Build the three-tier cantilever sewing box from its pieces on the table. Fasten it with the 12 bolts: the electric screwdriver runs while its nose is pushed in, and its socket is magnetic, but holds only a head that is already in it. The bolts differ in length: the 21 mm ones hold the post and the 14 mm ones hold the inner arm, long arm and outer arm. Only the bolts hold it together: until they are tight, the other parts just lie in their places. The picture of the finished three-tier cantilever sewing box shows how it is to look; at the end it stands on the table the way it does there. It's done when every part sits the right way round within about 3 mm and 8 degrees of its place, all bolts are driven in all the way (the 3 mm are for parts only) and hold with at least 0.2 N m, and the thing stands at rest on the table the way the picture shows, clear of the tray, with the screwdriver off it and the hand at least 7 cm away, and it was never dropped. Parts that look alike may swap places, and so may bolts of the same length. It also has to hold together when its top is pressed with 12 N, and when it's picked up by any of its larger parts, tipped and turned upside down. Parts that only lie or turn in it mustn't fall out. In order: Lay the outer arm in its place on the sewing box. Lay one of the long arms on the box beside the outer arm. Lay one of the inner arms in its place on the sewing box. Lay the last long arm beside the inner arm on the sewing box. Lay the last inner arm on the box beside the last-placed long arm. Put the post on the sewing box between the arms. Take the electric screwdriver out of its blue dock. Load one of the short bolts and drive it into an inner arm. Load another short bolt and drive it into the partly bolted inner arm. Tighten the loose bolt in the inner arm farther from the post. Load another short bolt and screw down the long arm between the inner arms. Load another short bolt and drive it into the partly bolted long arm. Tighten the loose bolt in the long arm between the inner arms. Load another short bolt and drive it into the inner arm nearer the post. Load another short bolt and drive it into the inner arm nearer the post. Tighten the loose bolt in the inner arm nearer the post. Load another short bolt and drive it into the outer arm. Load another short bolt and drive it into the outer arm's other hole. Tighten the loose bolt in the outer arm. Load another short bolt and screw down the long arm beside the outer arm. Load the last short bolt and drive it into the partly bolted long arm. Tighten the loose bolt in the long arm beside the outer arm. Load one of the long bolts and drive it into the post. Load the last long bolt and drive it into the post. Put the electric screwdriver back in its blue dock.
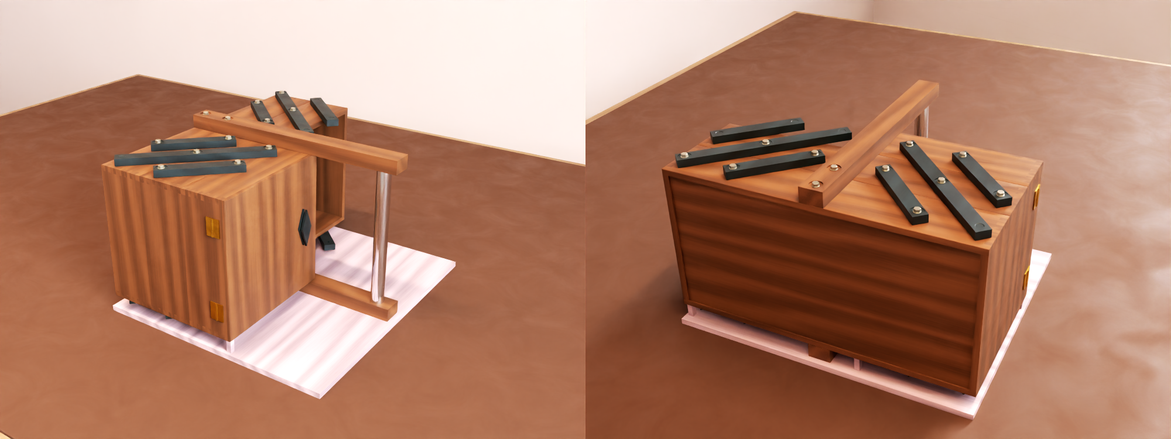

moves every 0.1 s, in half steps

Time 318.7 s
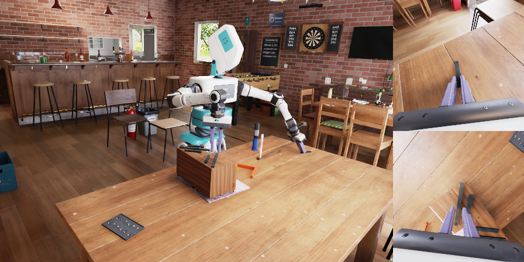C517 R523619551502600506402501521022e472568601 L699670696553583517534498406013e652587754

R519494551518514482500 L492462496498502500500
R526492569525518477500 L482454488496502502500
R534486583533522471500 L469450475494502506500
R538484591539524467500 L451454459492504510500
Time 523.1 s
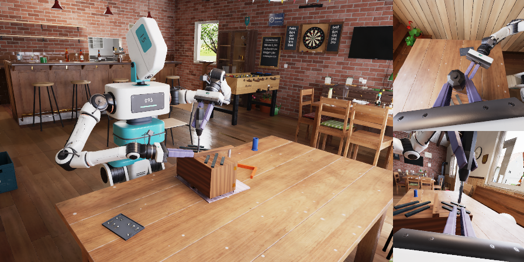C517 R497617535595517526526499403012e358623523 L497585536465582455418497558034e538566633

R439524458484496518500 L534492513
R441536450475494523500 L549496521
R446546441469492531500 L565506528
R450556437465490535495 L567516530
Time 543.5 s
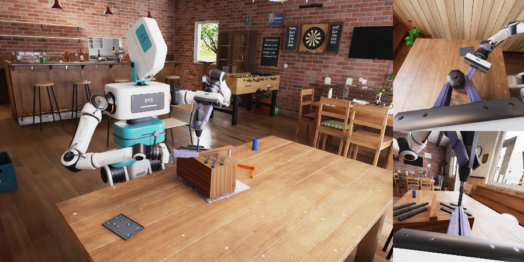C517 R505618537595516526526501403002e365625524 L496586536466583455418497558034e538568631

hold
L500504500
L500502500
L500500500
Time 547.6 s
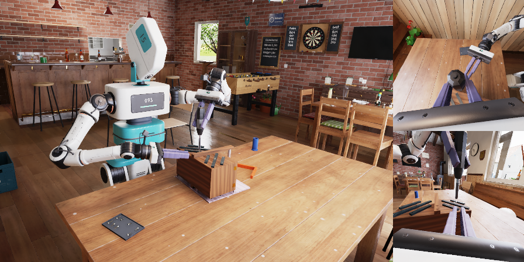C517 R492618532595520525524510403012e352620523 L499584538466583455418498558034e539568633

R459528467533508535500 L547494553
R465532463537512539500 L560500564
R465536463537516539500 L564504570
R465536461537518541500 L564506570
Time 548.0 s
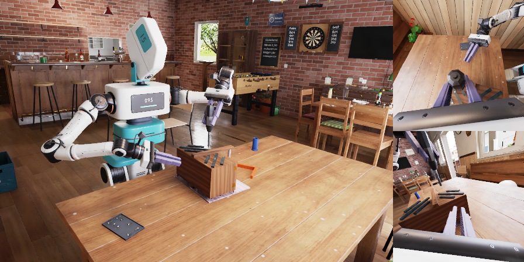C517 R483626524589539525508539408012e347611519 L511584551466582455418498558034e542570647

R465538459537520541500 L558510564
R465538459535524541500 L545516549
R463536459533526541500 L529526535
R463534461531528539500 L515532520
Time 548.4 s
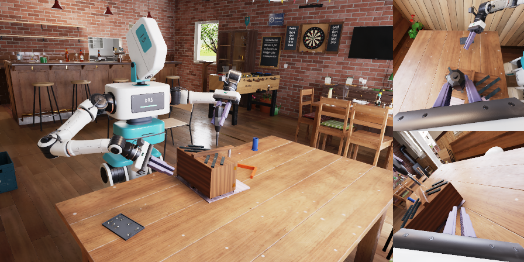C517 R475635516578558523478560423012e347605515 L521588563466582455418497558034e543573659

R463534463531530539500 L506532508
R463536465529534539500 L500524502
R461534463527536539500 L500512502
R461532463525536537500 L500504502
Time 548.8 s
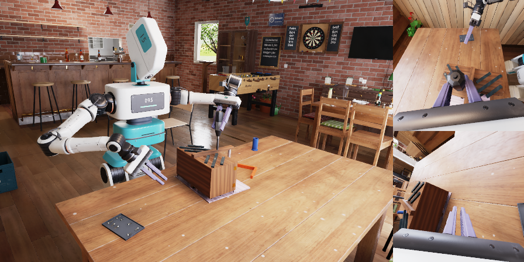C517 R466642508564574520443564448012e348601513 L522594564466583455419497558034e543576661

R461530461523538537500 L500500500500500502500
R461530461519540537500
R463532461517542536500
R461532461517544536500
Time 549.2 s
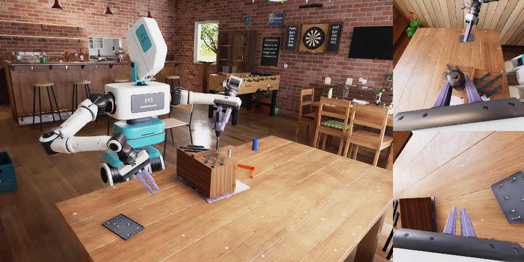C517 R457649500548586516416550478012e352600511 L522594564465582455419497558034e543576661

R461532463513546534500
R461532463509546534500
R461532461509546532500
R463530459507548532500
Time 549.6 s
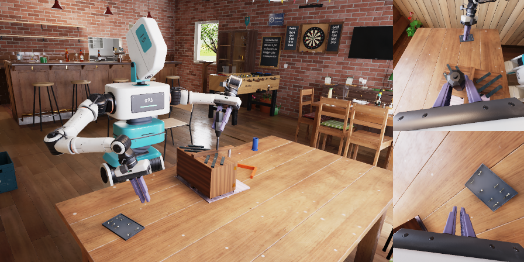C517 R448656492529595511405528514012e358599509 L522594564465582455419497558034e543576661

R463530459503548532500
R461530463499548530500
R463530465497546528500
R469528471497538524500
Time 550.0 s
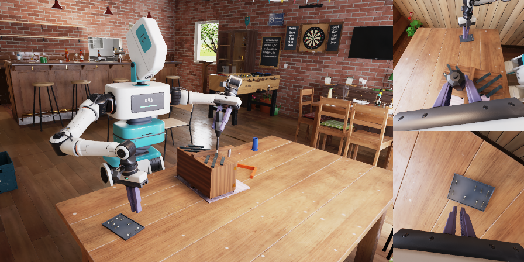C517 R439662484510599505413506548012e364599508 L522594564465582455419497558034e543576661

R478522481498528518500
R484514490498518510500
R492508494498508504500
hold
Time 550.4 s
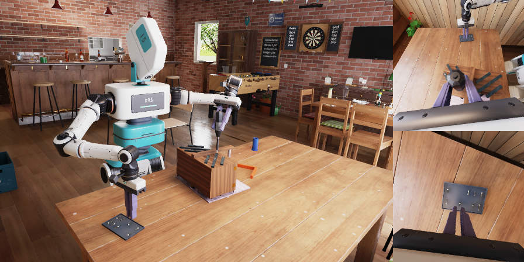C517 R436666482502600503420500561012e367600508 L522594564465582455419497558034e543576661

R500502500
R500500502500500500500
hold
R500500500
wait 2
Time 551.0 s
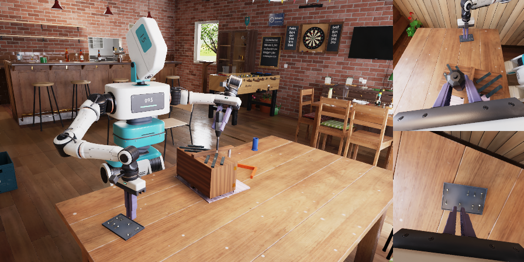C517 R436666482502600503421499561012e367600508 L522594564465582455419497558034e543576661

hold
hold
hold
hold
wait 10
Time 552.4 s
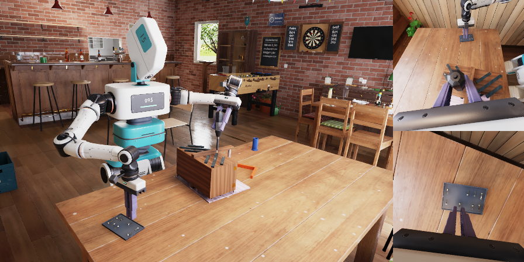C517 R436666482502600503421499561012e367600508 L522594564465582455419497558034e543576661

hold
hold
hold
hold
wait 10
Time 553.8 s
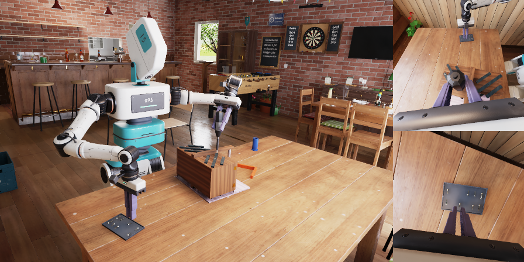C517 R436666482502600503421499561012e367600508 L522594564465582455419497558034e543576661

hold
hold
hold
hold
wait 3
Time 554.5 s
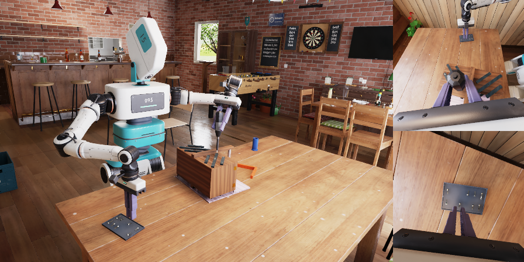C517 R436666482502600503421499561012e367600508 L522594564465582455419497558034e543576661

R500504500
R500510500 L500500502
R498520502500502500500 L498504502
R496526502 L498506500
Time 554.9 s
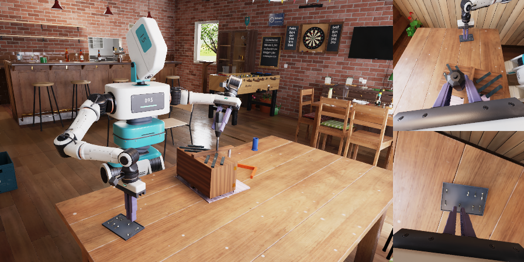C517 R436669482502600503421499561012e367601508 L521595564465582455419497558034e543576662

R496526500 L500506500
R498520500 L500504500
R500512500 L500504502
R500506500 L500502502
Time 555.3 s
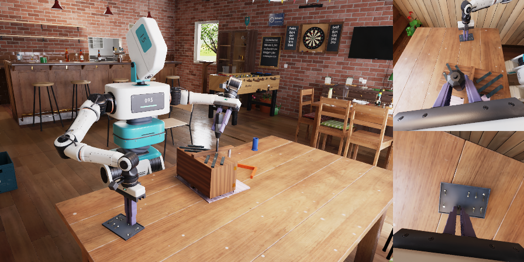C517 R435673482502600503421499561012e367602509 L521597564465582455419497558034e543577662

R500504502
L500498500
R500502502
R500504500500502500497
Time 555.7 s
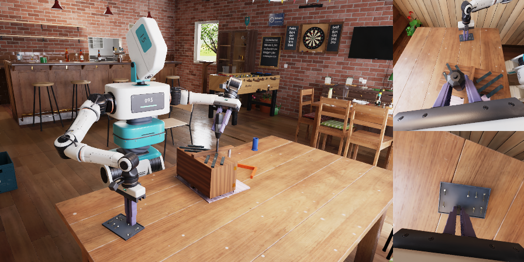C517 R436673482502600503421499562012e367603509 L521597564465582455419497558034e543577662

R500504500
R500504500500500500488
hold
hold
